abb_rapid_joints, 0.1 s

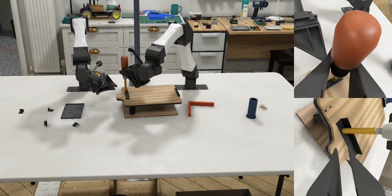R joints 7 2 121 45 36 22, 301 -122 121, 2 82 -58, 15 57 81, 17. L joints 35 28 81 68 27 97, 294 -76 202, -49 -74 -46, -85 53 4, 29. Camera 1876 -40 835, -90 5 -44, 5 100 0
T_ROB_R: MoveAbsJ [7.0,2.0,120.8,45.5,36.1,22.4], vmax, fine, tool0;
T_ROB_R: g_MoveTo 16.9;
T_ROB_L: MoveAbsJ [35.4,28.1,80.8,67.5,27.5,96.9], vmax, fine, tool0;
T_ROB_L: g_MoveTo 29.5;

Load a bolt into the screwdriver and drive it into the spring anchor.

T_ROB_L: MoveAbsJ [35.3,28.1,80.7,67.6,27.4,96.9], vmax, fine, tool0;
T_ROB_L: g_MoveTo 19.2;
